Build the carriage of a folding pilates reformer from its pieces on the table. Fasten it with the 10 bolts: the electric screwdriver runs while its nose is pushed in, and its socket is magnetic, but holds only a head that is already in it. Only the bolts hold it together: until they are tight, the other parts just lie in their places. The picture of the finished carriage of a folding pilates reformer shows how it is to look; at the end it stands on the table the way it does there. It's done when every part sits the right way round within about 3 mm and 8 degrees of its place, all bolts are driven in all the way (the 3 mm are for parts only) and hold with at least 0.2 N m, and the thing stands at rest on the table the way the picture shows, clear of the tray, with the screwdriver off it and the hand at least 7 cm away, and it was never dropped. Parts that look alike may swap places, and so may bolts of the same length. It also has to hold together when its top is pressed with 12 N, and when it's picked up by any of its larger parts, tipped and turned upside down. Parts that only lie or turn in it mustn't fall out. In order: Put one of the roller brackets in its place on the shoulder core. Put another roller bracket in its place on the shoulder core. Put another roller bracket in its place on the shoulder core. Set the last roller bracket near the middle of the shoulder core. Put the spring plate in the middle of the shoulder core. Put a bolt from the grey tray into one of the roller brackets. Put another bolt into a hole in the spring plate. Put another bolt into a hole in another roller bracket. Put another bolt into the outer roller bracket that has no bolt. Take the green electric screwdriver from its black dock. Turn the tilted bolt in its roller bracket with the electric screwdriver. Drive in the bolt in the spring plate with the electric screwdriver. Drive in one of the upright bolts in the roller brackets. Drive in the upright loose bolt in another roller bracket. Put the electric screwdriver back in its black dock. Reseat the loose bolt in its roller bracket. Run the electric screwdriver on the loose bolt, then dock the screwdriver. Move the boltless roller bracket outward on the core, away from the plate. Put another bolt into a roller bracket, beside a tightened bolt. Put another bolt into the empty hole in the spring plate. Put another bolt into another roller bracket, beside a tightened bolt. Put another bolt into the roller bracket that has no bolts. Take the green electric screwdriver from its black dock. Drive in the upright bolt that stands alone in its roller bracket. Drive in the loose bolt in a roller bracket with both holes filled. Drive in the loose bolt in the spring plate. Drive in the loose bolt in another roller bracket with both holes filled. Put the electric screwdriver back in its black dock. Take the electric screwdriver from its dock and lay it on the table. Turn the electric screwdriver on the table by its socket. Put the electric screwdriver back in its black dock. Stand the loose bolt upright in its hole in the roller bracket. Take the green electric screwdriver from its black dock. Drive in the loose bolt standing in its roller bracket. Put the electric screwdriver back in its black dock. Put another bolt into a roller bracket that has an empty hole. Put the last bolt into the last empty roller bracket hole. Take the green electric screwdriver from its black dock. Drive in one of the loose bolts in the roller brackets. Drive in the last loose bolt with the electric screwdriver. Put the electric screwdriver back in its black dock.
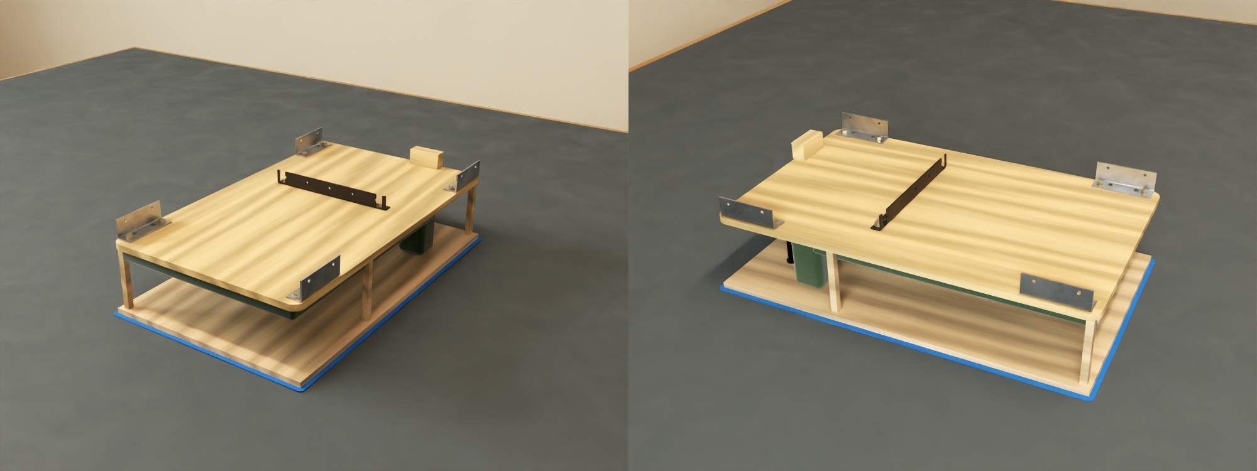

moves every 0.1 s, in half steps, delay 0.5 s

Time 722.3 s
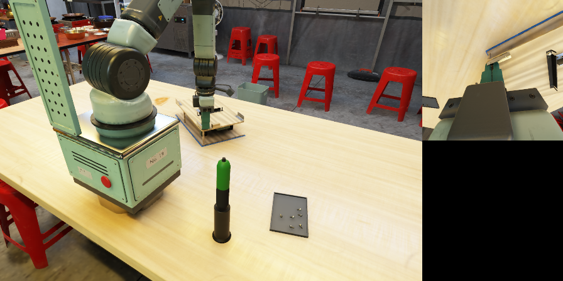C531 R494626479498600497488502599006e489488461

hold
R500500500500502500516
hold
R502500499
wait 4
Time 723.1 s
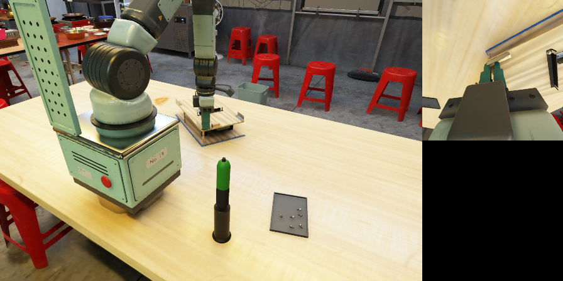C531 R494626479498600497488502599022e489488461

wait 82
R500500500500498500489
R500500500500488500500
R500500503500474500500
R500500503498466501500e500502503
R498500504498464501500
R498500504498464501500
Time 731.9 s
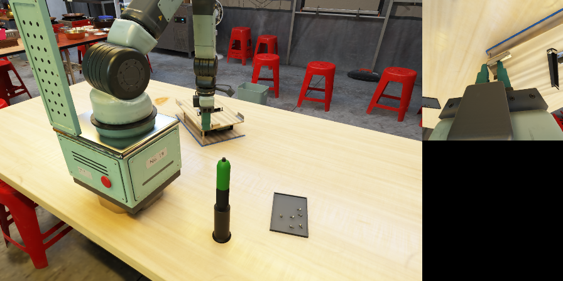C531 R495626479498600497488502599022e489488461

R498500504498464501500
R498500504498464501500
R498500504498466501500
R498500501498476501500
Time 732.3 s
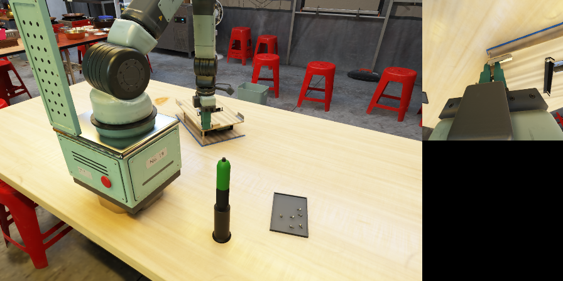C531 R495626480498600496467503594011e489488461

hold
hold
R500500500500500500489
hold
